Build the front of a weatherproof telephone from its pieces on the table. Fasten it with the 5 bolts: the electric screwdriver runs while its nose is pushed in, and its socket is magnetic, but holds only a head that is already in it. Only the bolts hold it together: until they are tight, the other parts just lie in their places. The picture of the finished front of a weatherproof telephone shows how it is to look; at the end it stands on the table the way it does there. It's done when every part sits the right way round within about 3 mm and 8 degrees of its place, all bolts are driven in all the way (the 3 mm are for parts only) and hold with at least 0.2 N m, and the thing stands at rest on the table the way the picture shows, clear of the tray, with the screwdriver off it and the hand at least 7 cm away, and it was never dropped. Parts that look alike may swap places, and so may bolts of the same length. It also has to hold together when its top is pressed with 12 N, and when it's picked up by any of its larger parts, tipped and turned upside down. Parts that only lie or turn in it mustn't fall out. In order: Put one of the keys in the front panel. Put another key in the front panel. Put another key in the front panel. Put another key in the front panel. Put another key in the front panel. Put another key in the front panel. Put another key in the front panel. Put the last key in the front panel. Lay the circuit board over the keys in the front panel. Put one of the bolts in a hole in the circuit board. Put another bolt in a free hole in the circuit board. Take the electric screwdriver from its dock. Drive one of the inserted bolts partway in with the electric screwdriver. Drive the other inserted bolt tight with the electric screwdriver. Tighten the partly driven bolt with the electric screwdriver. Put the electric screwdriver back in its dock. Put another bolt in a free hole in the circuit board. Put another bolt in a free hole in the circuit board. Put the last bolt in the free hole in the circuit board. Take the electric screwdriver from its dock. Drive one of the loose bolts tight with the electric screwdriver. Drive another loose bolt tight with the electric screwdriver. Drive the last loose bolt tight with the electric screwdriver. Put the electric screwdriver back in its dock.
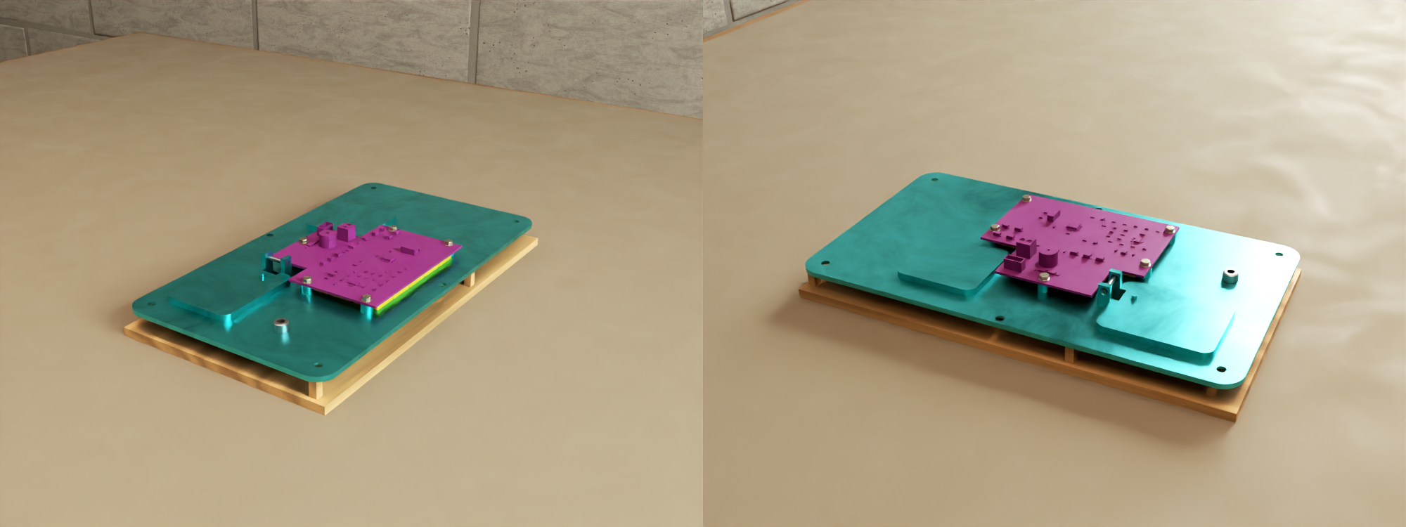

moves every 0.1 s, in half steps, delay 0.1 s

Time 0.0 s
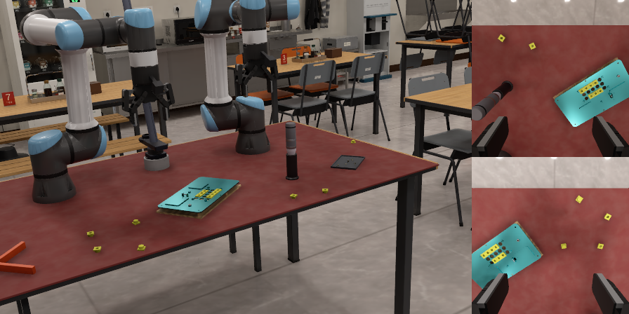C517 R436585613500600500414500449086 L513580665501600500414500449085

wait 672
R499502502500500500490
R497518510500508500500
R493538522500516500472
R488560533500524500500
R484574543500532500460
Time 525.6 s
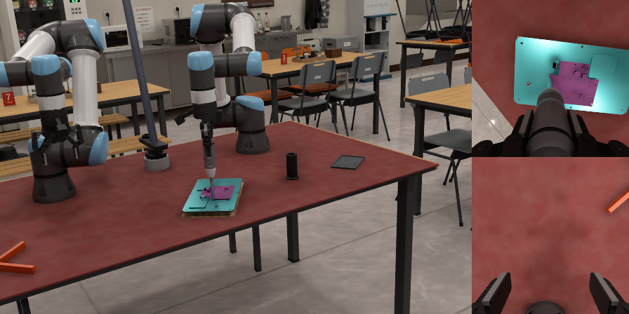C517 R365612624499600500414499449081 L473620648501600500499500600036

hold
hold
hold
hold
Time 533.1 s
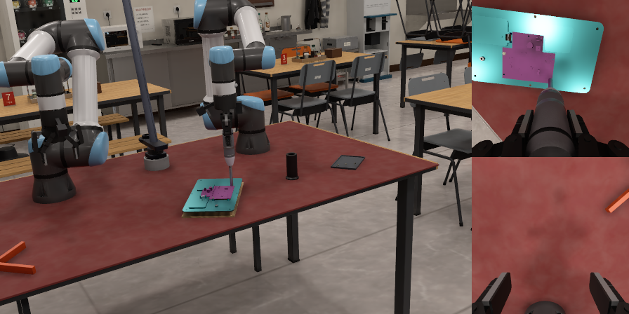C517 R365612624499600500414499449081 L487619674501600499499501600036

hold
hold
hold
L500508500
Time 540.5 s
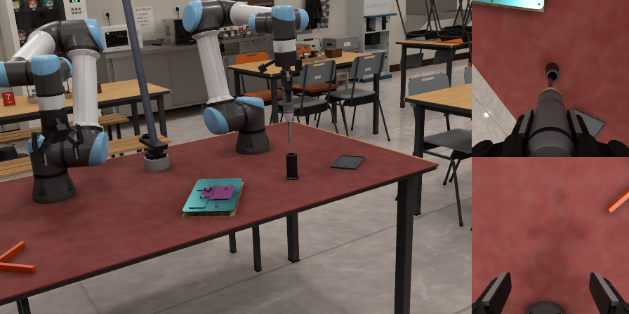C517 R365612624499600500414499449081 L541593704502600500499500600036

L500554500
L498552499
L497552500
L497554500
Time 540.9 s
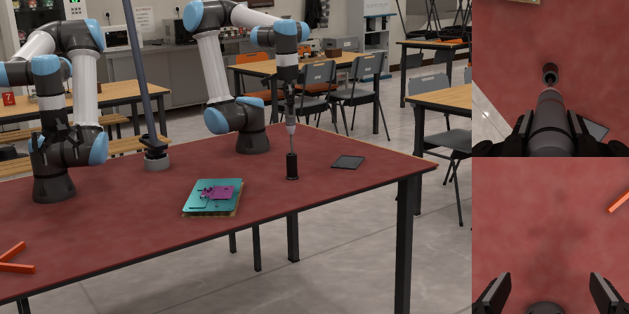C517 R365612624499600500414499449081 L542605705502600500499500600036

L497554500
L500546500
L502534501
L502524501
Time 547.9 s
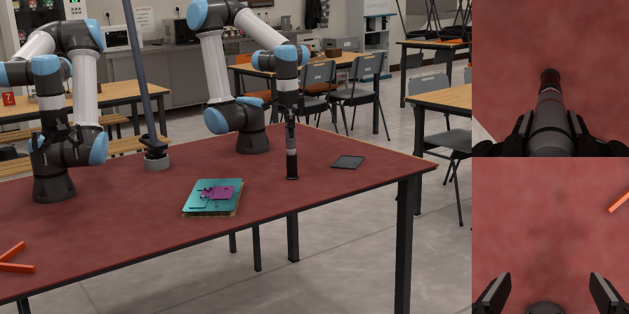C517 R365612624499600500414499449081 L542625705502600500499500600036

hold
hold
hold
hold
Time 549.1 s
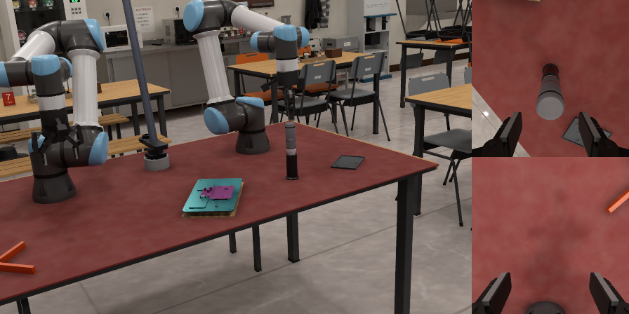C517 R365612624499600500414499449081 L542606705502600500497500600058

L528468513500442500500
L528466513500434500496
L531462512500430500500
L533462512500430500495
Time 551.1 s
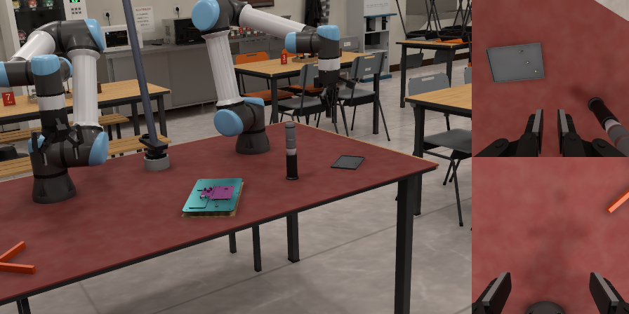C517 R365612624499600500414499449081 L580613721501600501453502412016

L523544509500430497500
L519548509501430498500
L519548509500428497500
L516550509500428497500
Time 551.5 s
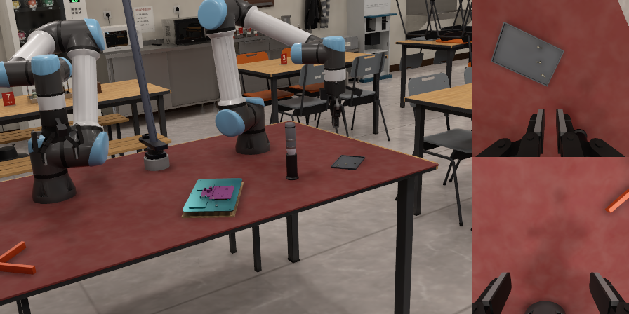C517 R365612624499600500414499449081 L585623724501600502505502400013

L517548507500430497500
L517548507500430497500
L517548507500430497500
L517548507500430497500
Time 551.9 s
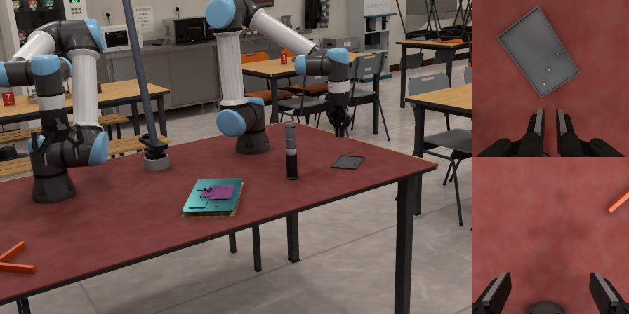C517 R365612624499600500414499449081 L589634725502600502556501417013

L517548507500430497500
L516548509500430497500
L514552508498430499500
L515552506498430499500
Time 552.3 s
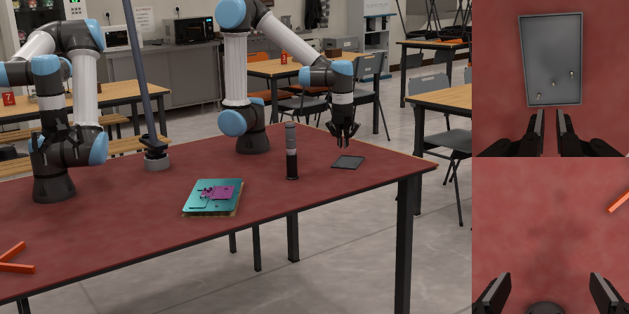C517 R365612624499600500414499449081 L592645727501600503590500457013

L514550505501446498500
L508544503501468498500
L503534500500486497500
L500524500
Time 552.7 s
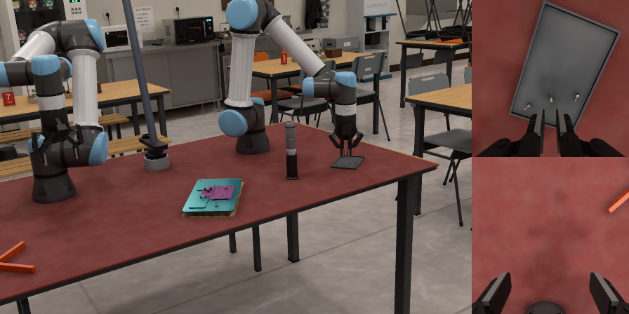C517 R365612624499600500414499449081 L595655728501600503600500491013

L500512500
L500504500500500500500
hold
hold
hold
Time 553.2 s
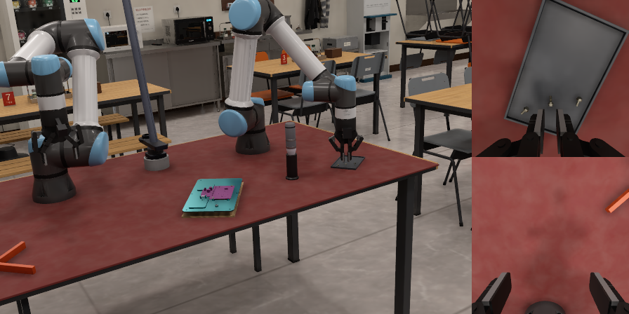C517 R365612624499600500414499449081 L595657728501600503600499491013

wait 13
L500502500500500500503
L502506501500498500503
L502510501499496502495
L502510501499496502500
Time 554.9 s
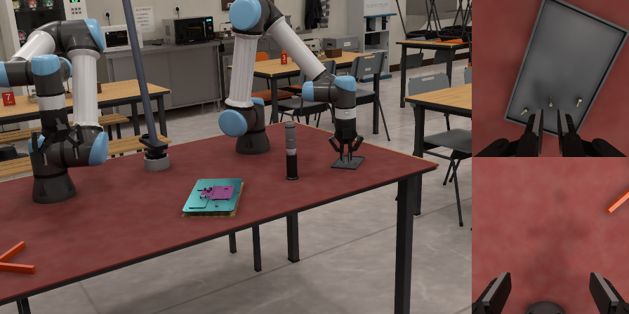C517 R365612624499600500414499449081 L595658728501600503600499492016

L500510500
L500510500500498500500
L500510500
L500508500
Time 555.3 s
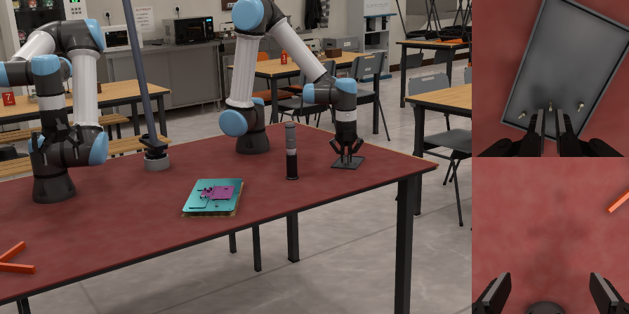C517 R365612624499600500414499449081 L595660728500600503600500494012

L500506500
L500504500
L500504500
L500504500
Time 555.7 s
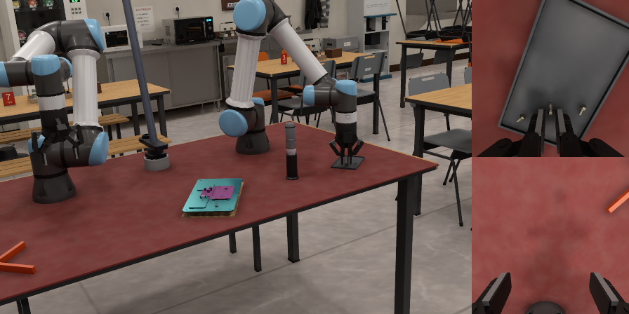C517 R365612624499600500414499449081 L595662728500600503600500494012

L500500500
hold
hold
hold
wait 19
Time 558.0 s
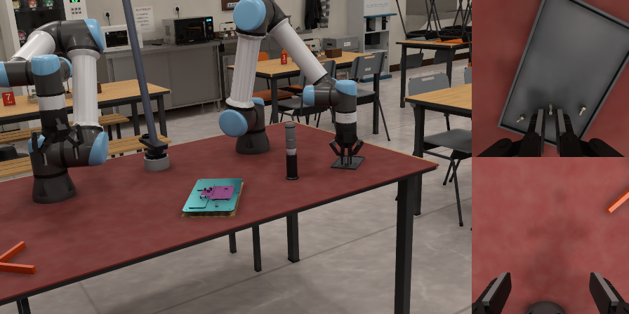C517 R365612624499600500414499449081 L595662728500600503600500494012

hold
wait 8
L500500500500500500494
L500500500500500500494
L500500500500500500489
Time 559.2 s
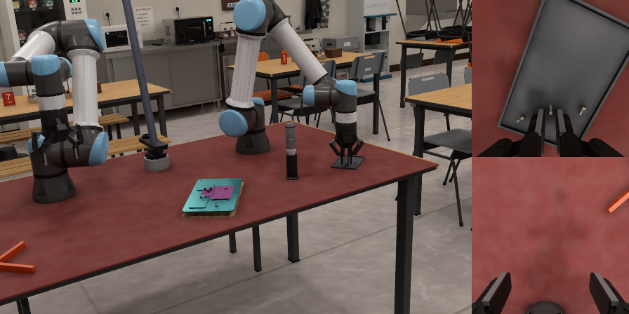C517 R365612624499600500414499449081 L595662728500600503600500494011

hold
hold
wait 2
L500496500
L500492500
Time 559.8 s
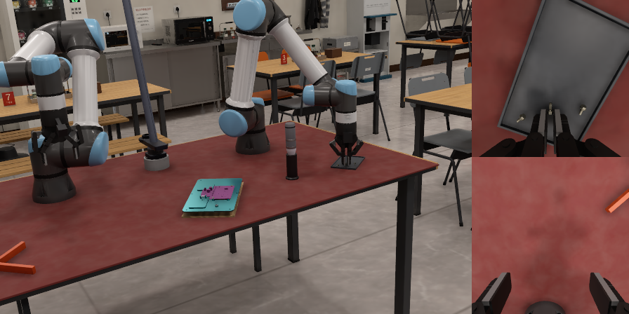C517 R365612624499600500414499449081 L595662728500600503600500494006

L500488500
L498482499
L498464493500502503500
L491454479500508507500
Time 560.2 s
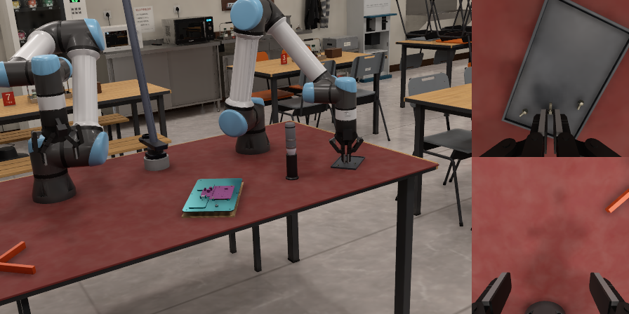C517 R365612624499600500414499449081 L595658728500600503600500494006

L477458443498520516500
L462470413495528524500
L455474403496532526500
L454476400494534528500
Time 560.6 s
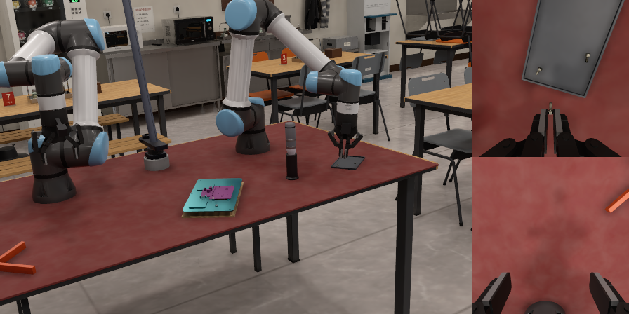C517 R365612624499600500414499449081 L589650714489599502597512478006

L456474404494534528500
L452476406493534530500
L446480408492534531500
L438486412492532531500
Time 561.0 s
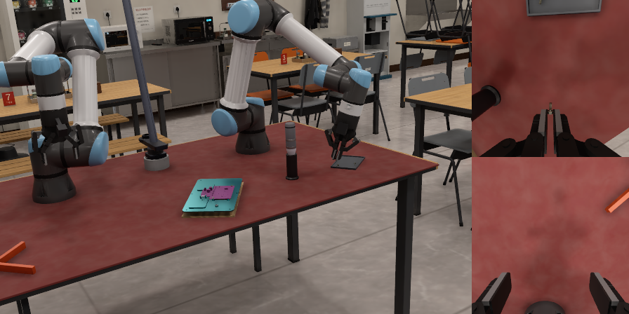C517 R365612624499600500414499449081 L579644693470595504584529454006

L430488419488532531500
L421492425485532531500
L416498429485530531500
L412502431485528531500
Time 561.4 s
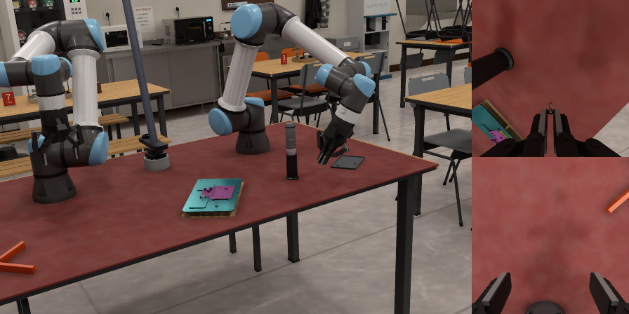C517 R365612624499600500414499449081 L563642676451587506562540433006

L411502432483528530500
L412502433480526530500
L410502437478524531500
L407502444476524532500
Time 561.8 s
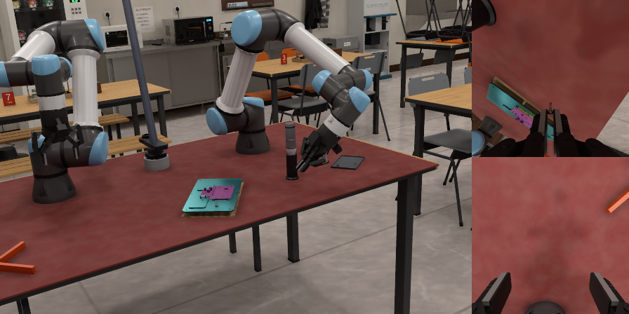C517 R365612624499600500414499449081 L543642662435576508538541417006

L401502455475522531500
L397506464475520531500
L393508474473520530500
L391510480472518532500
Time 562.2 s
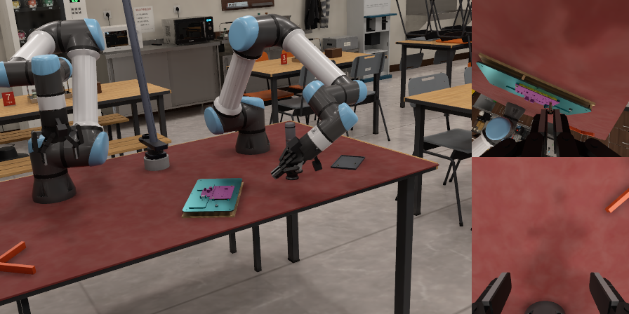C517 R365612624499600500414499449081 L522643653421561508514530406006

L390508484470516530500
L392508488473516530500
L398508487474516528500
L409512488477514525500
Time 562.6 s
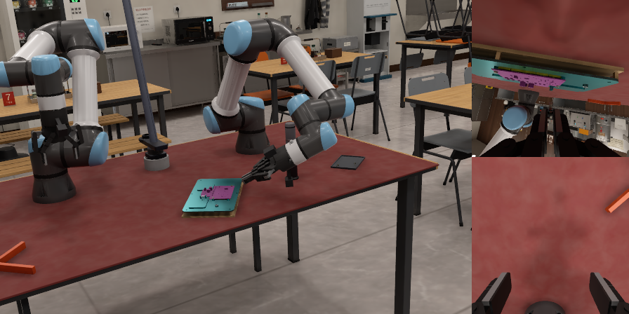C517 R365612624499600500414499449081 L498644649411545509496512401006

L437522491483510520500
L465528494491506513500
L487526498
L496520499
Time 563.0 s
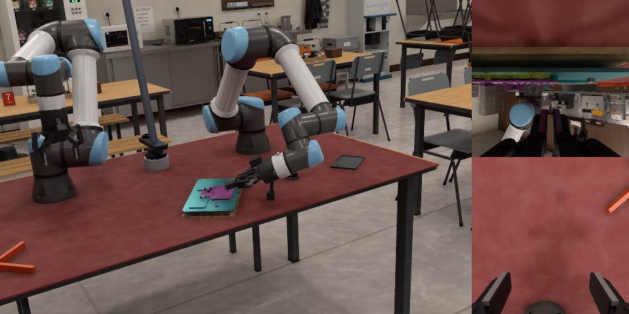C517 R365612624499600500414499449081 L486649648407534511488500401006

L500510500
hold
L500500500498500499500
hold
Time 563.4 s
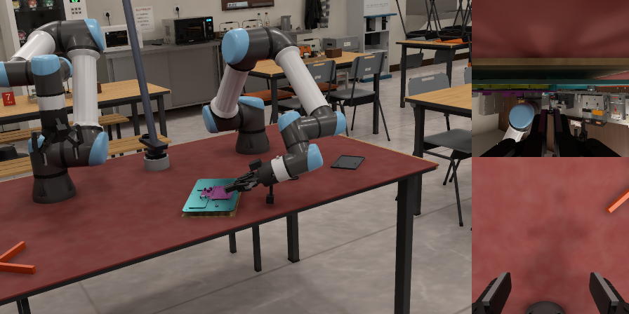C517 R365612624499600500414499449081 L486650648407534511488500401006

hold
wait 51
L501504498
L502508497
L502512497
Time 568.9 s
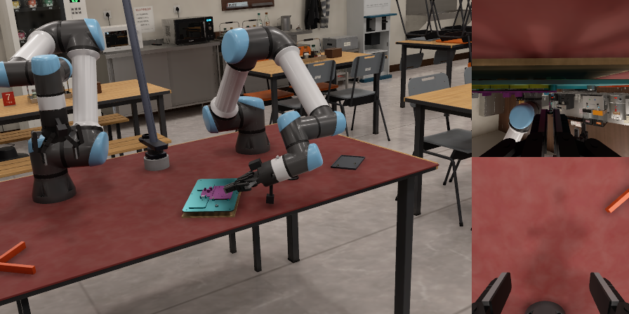C517 R365612624499600500414499449081 L486651647407535511488499401006

L501510498
L501508498
L501506498
hold
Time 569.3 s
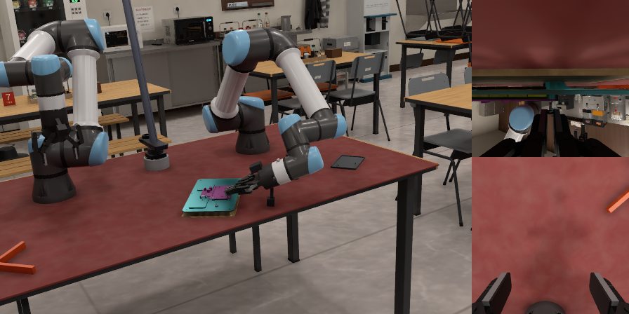C517 R365612624499600500414499449081 L486653647407535511488500401006

L500502500
hold
L500502500
L500502500
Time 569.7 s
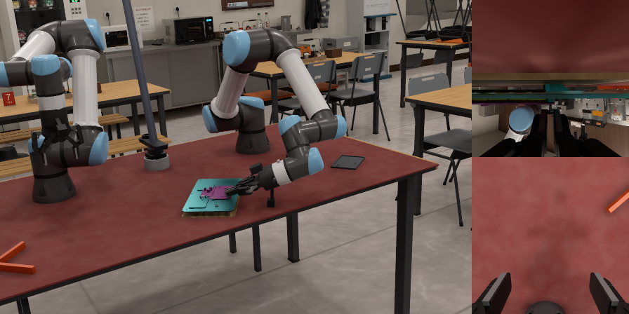C517 R365612624499600500414499449081 L486654647407535511488500401006

L500504500
hold
L500502500
L500502500
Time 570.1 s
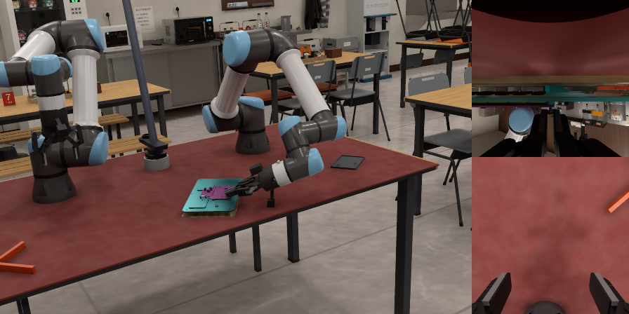C517 R365612624499600500414499449081 L486654647407535511488500401006

L500504500
hold
L500502500
hold
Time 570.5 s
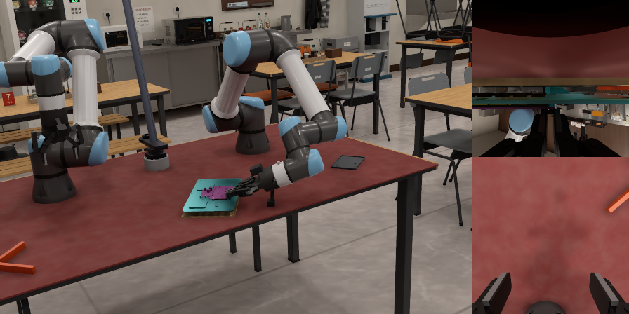C517 R365612624499600500414499449081 L486655647407535511488500401006

hold
hold
hold
hold
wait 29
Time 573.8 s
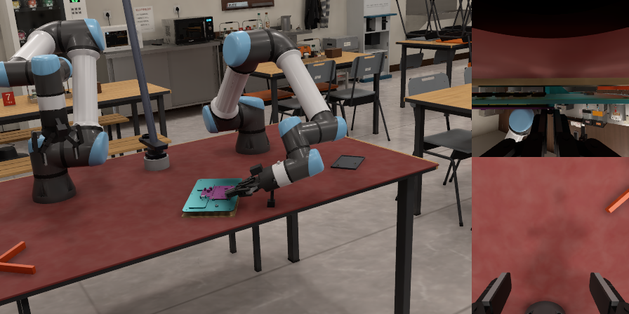C517 R365612624499600500414499449081 L486655647407535511488500401006

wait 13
L500502500500500500514
L500502500500500500504
hold
hold
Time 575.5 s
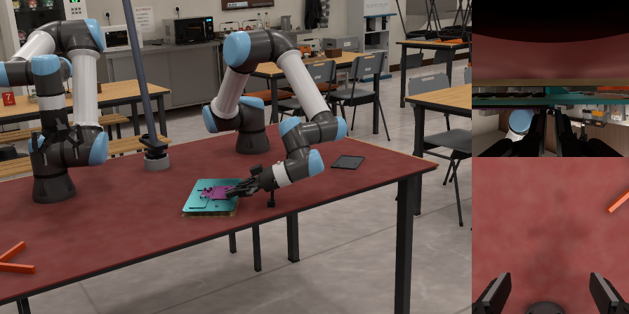C517 R365612624499600500414499449081 L486655647407535511488500401010

L500500500
L502498501
L504492501
L508486499
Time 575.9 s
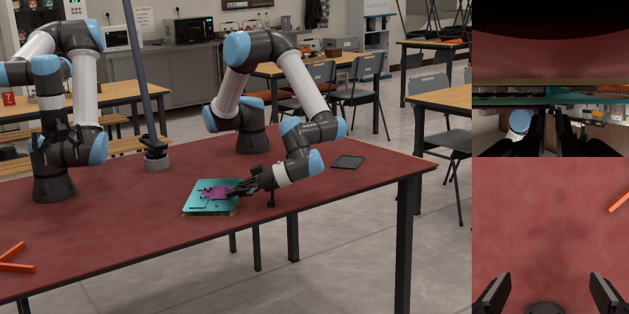C517 R365612624499600500414499449081 L487654647407535511488500401010

L511474498498500499500
L514460501497502498500
L534458505488506493500
L565474513472516487500
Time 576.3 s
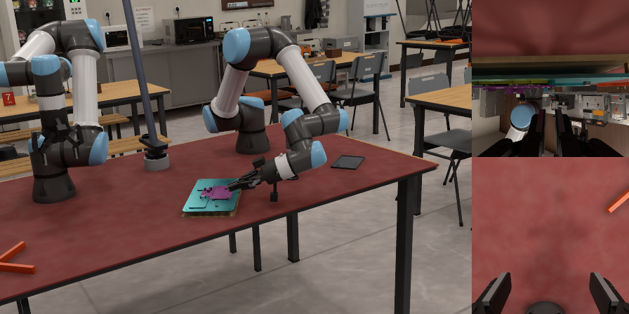C517 R365612624499600500414499449081 L490648647407536511487497401010

L590488519462522484500
L605492520457526481500
L603492518455526480500
L604494517455526480500
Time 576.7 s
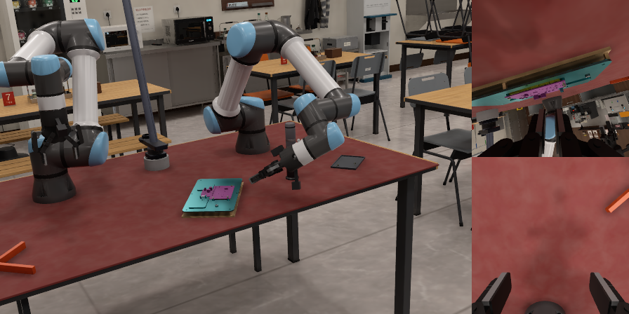C517 R365612624499600500414499449081 L510645651415551512470472409010

L601496522457526478504
L602496530458530477500
L598494539459532478500
L591498552459534478500
